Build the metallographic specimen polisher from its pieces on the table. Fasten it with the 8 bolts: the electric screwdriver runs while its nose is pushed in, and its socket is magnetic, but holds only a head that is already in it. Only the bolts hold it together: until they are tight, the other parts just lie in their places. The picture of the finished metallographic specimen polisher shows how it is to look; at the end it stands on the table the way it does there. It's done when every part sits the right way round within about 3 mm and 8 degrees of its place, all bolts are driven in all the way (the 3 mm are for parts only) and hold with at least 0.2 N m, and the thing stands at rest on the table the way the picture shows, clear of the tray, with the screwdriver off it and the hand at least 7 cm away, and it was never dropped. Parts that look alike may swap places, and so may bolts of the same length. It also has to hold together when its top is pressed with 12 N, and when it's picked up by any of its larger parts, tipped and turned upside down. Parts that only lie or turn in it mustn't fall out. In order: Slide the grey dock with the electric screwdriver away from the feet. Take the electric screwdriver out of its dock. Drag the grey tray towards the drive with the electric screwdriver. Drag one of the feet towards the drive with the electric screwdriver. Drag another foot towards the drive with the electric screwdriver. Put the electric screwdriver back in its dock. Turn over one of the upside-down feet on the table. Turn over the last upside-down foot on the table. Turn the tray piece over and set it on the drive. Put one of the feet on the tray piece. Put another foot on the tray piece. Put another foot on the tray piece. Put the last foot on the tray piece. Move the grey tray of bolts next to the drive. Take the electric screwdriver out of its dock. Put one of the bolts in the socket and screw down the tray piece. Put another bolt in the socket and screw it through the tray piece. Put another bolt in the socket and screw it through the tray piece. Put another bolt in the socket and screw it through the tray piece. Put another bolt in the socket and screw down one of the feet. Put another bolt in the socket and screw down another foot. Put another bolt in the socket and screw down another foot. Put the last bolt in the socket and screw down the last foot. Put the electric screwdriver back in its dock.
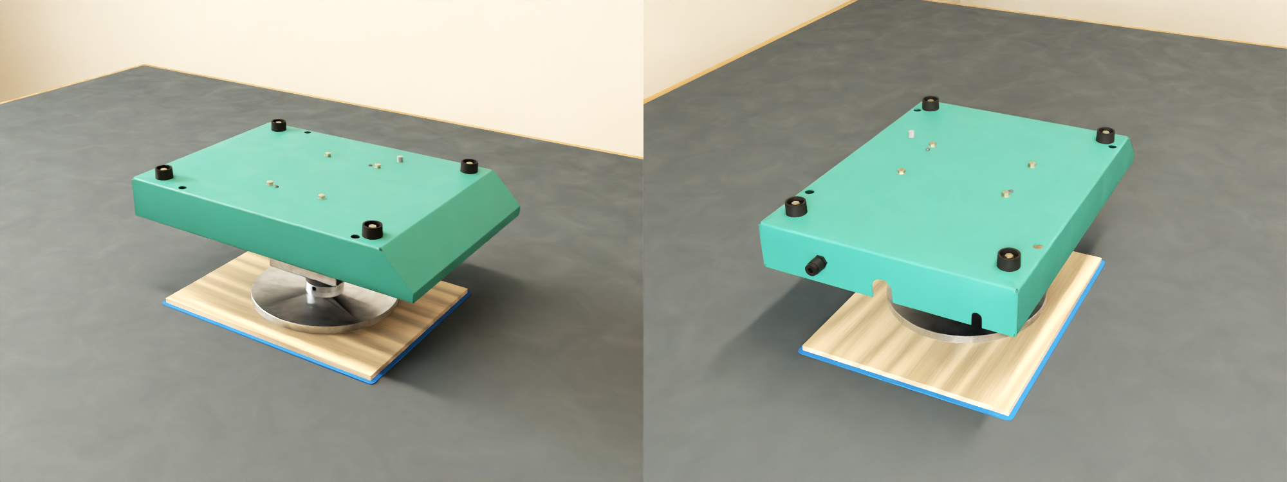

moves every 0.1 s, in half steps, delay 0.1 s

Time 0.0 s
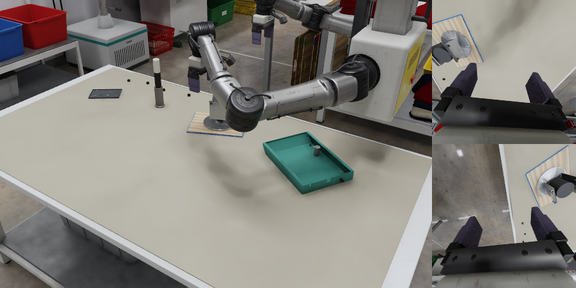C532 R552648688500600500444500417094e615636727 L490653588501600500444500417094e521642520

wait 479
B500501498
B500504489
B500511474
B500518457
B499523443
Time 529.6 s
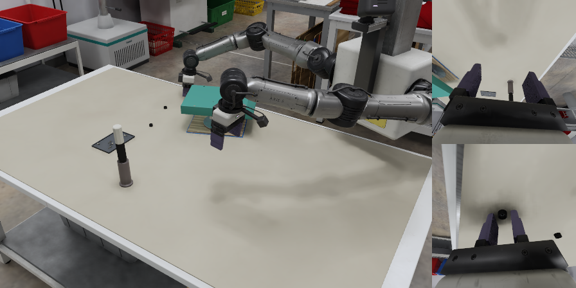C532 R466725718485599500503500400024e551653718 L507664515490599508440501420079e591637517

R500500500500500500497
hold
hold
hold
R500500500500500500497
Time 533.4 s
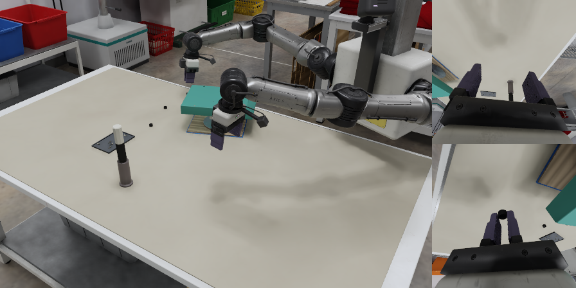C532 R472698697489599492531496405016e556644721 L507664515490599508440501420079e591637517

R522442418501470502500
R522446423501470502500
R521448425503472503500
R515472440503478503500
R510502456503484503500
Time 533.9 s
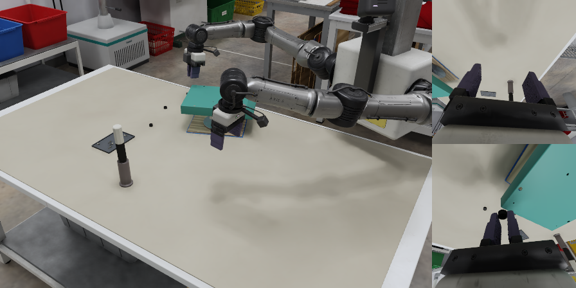C532 R478683677489599491556499417016e554645720 L507664515490599508440501420079e591637517

R507522477
R506526492
R502518499
hold
hold
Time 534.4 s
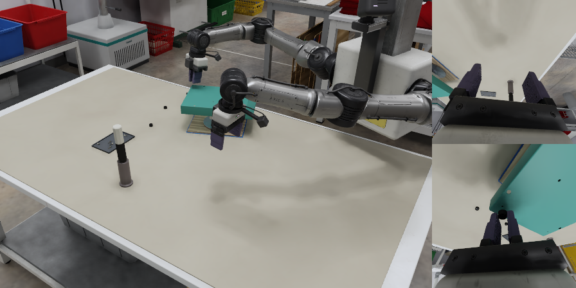C532 R479687672488599492559500420016e553646720 L507664515490599508440501420079e591637517

R500500500
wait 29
R500506500
R497516499
R497522499
R498520501
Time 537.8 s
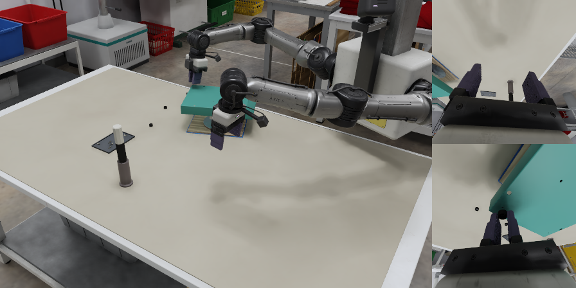C532 R479689672488599492559500420016e553646720 L507664515490599508440501420079e591637517

R498514501
R498508501
R500504500
R500502500
R500502500500498500508
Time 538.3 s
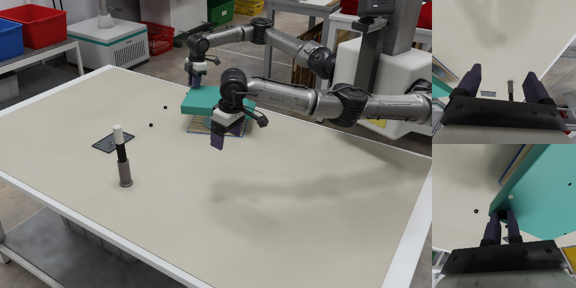C532 R478692672488599492559500420016e553647720 L507664515490599508440501420079e591637517

hold
R500500500500500500500
hold
R500500500
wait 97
R500492500
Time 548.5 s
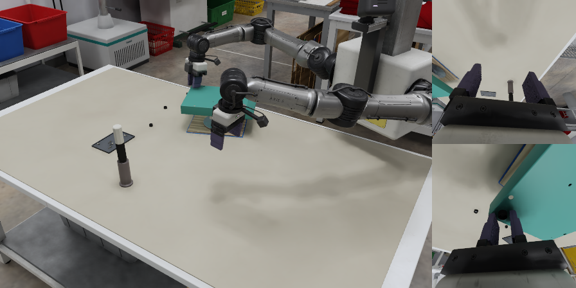C532 R478692672488599492560500420024e553647720 L507664515490599508440501420079e591637517

R499480498500500500504
R496464501
R491456505497502499511
R465478516492510501500
R437514526489520504500
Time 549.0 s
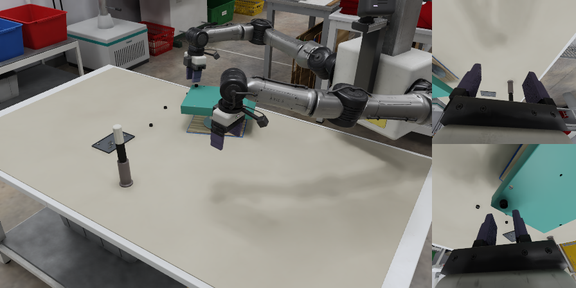C532 R477685673488599490559499419035e552647719 L507664515490599508440501420079e591637517

R423542527487524506500
R422556525490524508500
R424564526494522508500
R425572528498522511500
R426574532501522515500
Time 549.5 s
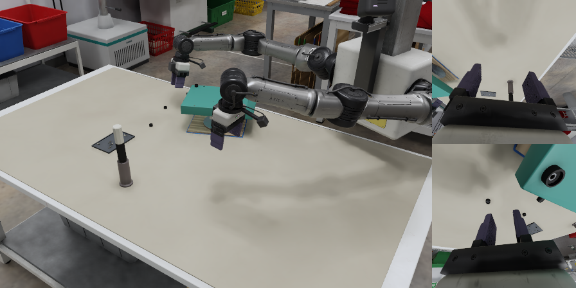C532 R457697680480597485542494409035e544659713 L507664515490599508440501420079e591637517

R429574533503522516500
R440568527505518515500
R455562516504512511500
R475548507
R492534501
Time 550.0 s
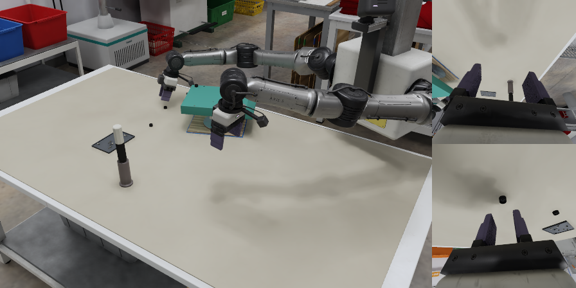C532 R442715686468594490528499404035e538671705 L507664515490599508440501420079e591637517

R498516501
R500506500
hold
R500500500
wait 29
R500500500501500502497
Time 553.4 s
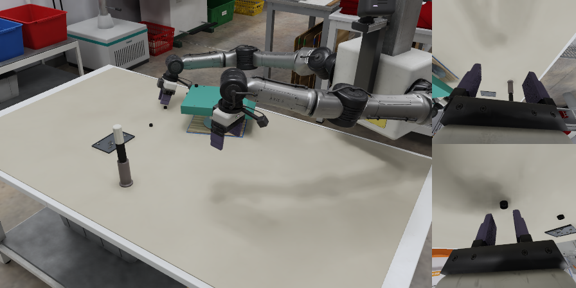C532 R442718686468594490528500404035e537673703 L507664515490599508440501420079e591637517

R499504498501502502496
R496512495501502502509
R495518493500502500497
R496518495
R499514496
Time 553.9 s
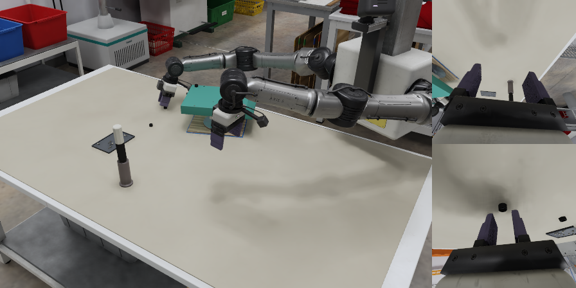C532 R441721685467594491527500404031e537674703 L507664515490599508440501420079e591637517

R497512499
R497508499500500500497
hold
R500500500500500500497
hold
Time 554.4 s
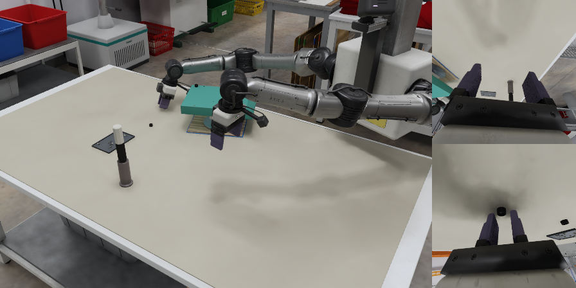C532 R440723685467594491526500404023e536675702 L507664515490599508440501420079e591637517

R500500500500500500497
hold
R500500500500500500497
hold
R500500500500500500497
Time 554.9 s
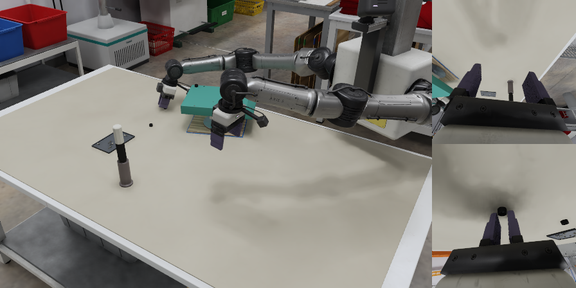C532 R440723685467594491526500404017e536675702 L507664515490599508440501420079e591637517

hold
hold
hold
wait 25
R500496500
R500482500
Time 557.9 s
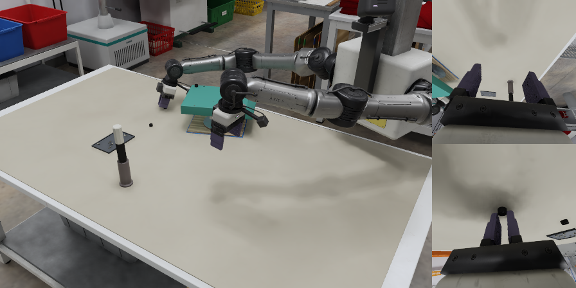C532 R440723685467594491526500404015e536675702 L507664515490599508440501420079e591637517

R501460497500498500500
R503440497500496500497
R512426492499490498500
R498526501500502500500
R491560505500506500509
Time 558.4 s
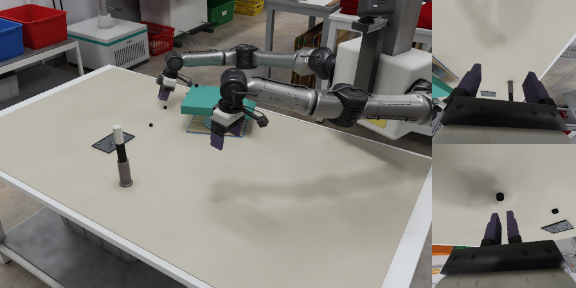C532 R442711684467594490530500405014e537671704 L507664515490599508440501420079e591637517

R498540501500504500497
hold
hold
R498500501500500500497
hold
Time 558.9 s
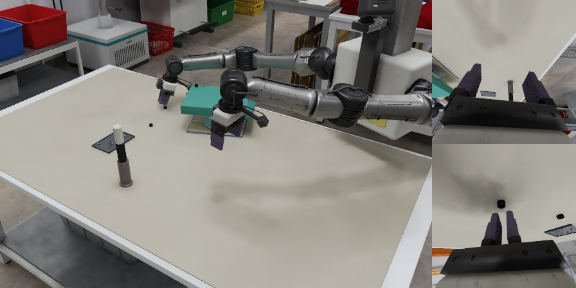C532 R440718685467594491527500404013e537674702 L507664515490599508440501420079e591637517

R501502497500500500497
hold
R499500503500500500497
hold
hold
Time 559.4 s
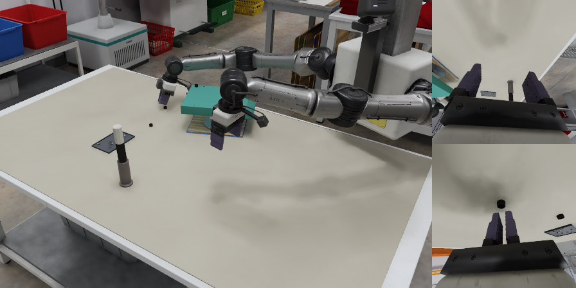C532 R440718684467594491527500404010e537674702 L507664515490599508440501420079e591637517

hold
hold
R500500500500500500497
hold
hold
hold
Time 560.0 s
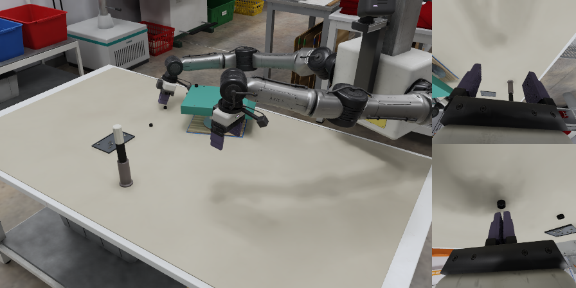C532 R441719684467594491527500404002e536674702 L507664515490599508440501420079e591637517

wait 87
R500500500500500500525
hold
hold
hold
hold
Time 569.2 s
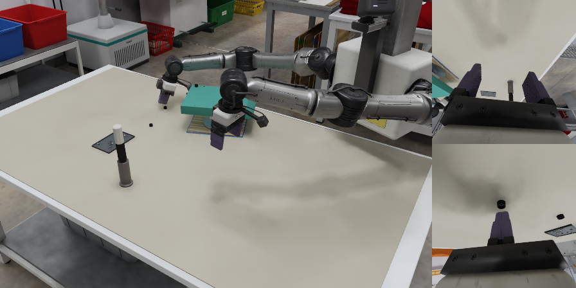C532 R441719684467594491527500404003e536674702 L507664515490599508440501420079e591637517

hold
hold
hold
R500504500
R500510500
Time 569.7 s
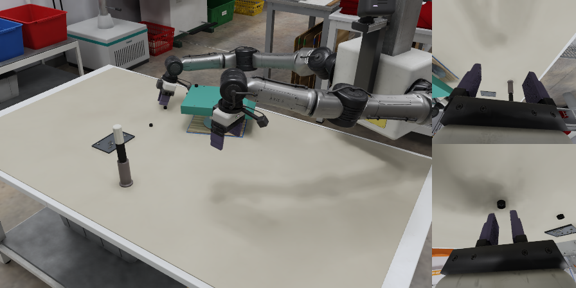C532 R441719684467594491527500404025e536674702 L507664515490599508440501420079e591637517

R503516501500500500497
R501518502500500500496
R499516503500500500509
R496514499
R497510497
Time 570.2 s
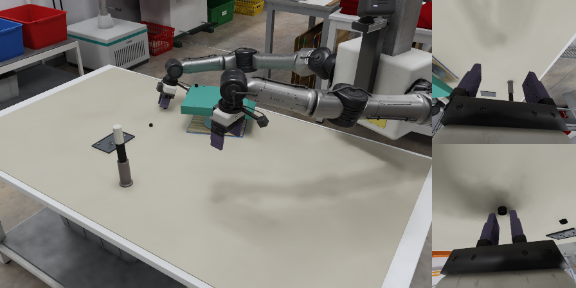C532 R440722685467594491527500404021e537675702 L507664515490599508440501420079e591637517

hold
R500502500
R501500502500500500497
R500500500
hold
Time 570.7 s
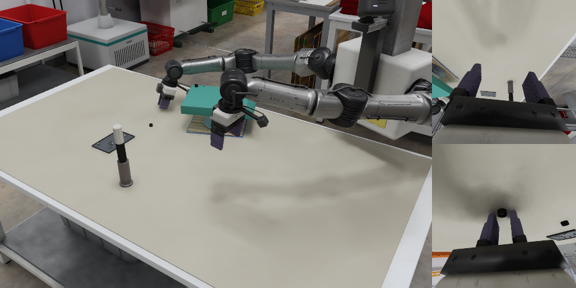C532 R440723685467594491527500404024e536676701 L507664515490599508440501420079e591637517

R500500500500500500509
R500500500500500500497
hold
hold
hold
hold
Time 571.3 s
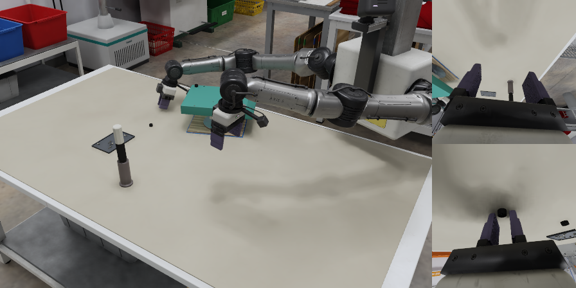C532 R440724684467594491527500404022e536676701 L507664515490599508440501420079e591637517

R500500500500500500497
hold
R500500500500500500497
hold
hold
R500500500500500500496
R500500500500500500509
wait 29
R500498500
R498484501
R497466499
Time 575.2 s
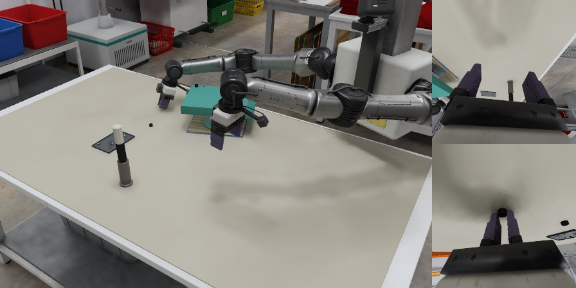C532 R440723684467594491527500404015e536676701 L507664515490599508440501420079e591637517

R502448495500496500500
R511434488499492498500
R526422476499480496500
R540418463496468495500
R559424452496458495500
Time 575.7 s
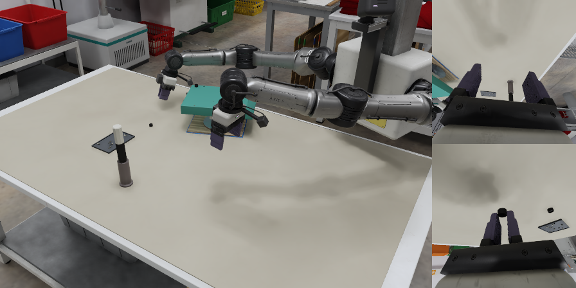C532 R442709682468594488534499406015e537671704 L507664515490599508440501420079e591637517

R574434445494452496500
R580440443494446496500
R577446441494444494500
R578450439494442496500
R581458436495440498500
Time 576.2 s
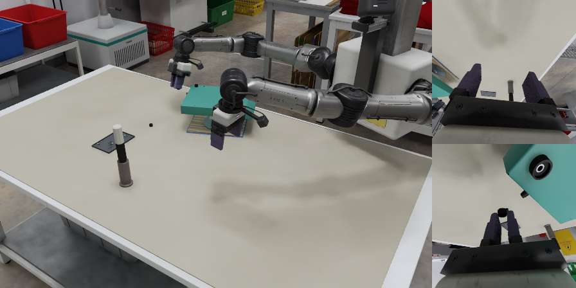C532 R461692668480594473570495429015e544660712 L507664515490599508440501420079e591637517

R588474436495438498500
R591486434496436499500
R592492436496434499500
R590492437496432501500
R588490438496432501500
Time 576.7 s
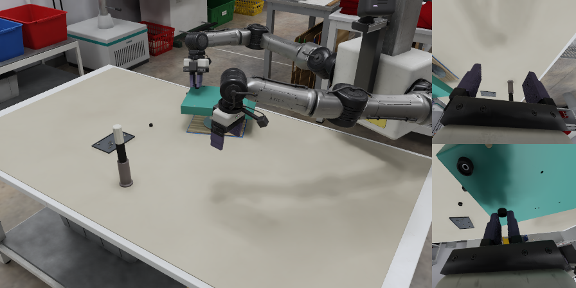C532 R484685651499593464597493478015e549652717 L507664515490599508440501420079e591637517

R588488436495432504500
R588488436497432503500
R588488436497432503500
R588488438498432505500
R591488439498432505500e462546464
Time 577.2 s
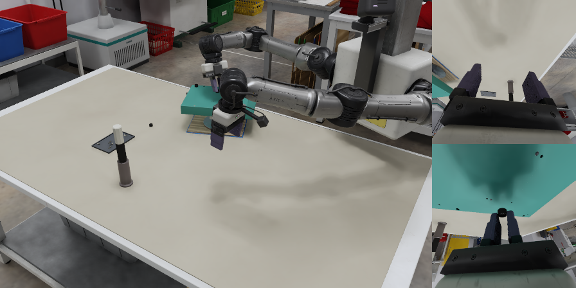C532 R507682635517593467592496538015e546656714 L507664515490599508440501420079e591637517

R582492444499438504500
R570496452501446504500
R549512464501460502500
R531530474500474500500
R517536488500488500500
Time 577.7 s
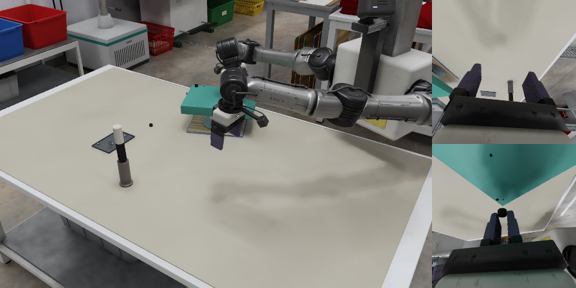C532 R526681622527594479562500579015e537667704 L507664515490599508440501420079e591637517

R507532495
R502518499
hold
hold
hold
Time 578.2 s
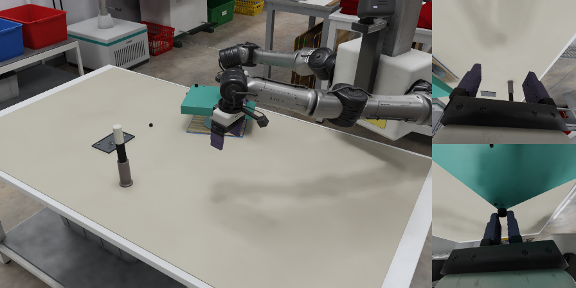C532 R528687620528594480557500582015e537669704 L507664515490599508440501420079e591637517

hold
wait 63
R502506499
R506514498
R506518498
R504514499
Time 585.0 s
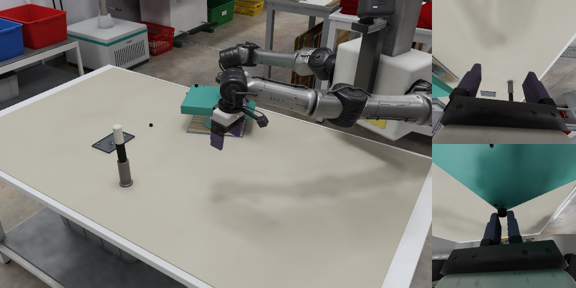C532 R529688620528594480558500582015e537669704 L507664515490599508440501420079e591637517

R502510499
R500506500
R498504501
R500502500500500500514
R500502500500500500508
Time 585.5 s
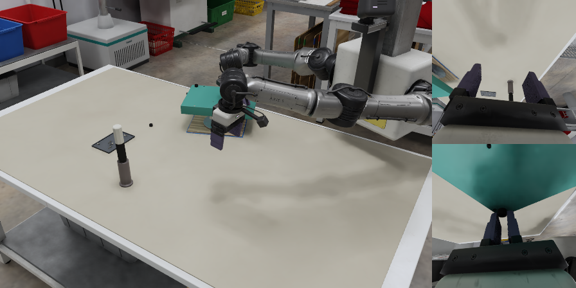C532 R529691620528594480557500582015e537669705 L507664515490599508440501420079e591637517

R500500500
hold
hold
hold
hold
